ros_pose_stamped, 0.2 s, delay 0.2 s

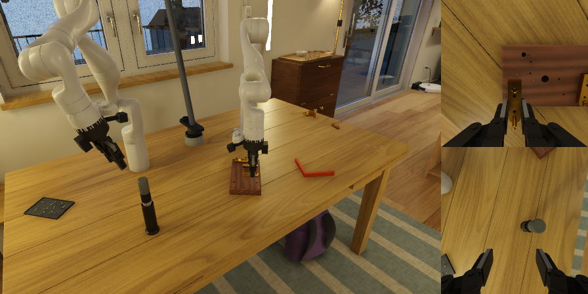R 439 -492 281, -7 30 -95, 98 22 0, 60. L 516 -30 101, 0 0 -100, -77 63 0, 17. Camera 1186 -616 687, -73 49 -48, 57 82 -3
right_pose: {position: {x: 0.4389, y: -0.4921, z: 0.2813}, orientation: {x: -0.618, y: -0.771, z: -0.096, w: 0.121}}
right_gripper: {position: 0.0604}
left_pose: {position: {x: 0.5164, y: -0.0296, z: 0.1014}, orientation: {x: -0.428, y: 0.904, z: 0.000, w: 0.001}}
left_gripper: {position: 0.0170}

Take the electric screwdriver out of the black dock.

right_pose: {position: {x: 0.4438, y: -0.5323, z: 0.2436}, orientation: {x: -0.656, y: -0.697, z: -0.199, w: 0.211}}
left_pose: {position: {x: 0.5180, y: -0.0286, z: 0.0703}, orientation: {x: -0.428, y: 0.904, z: -0.003, w: 0.001}}
left_gripper: {position: 0.0090}
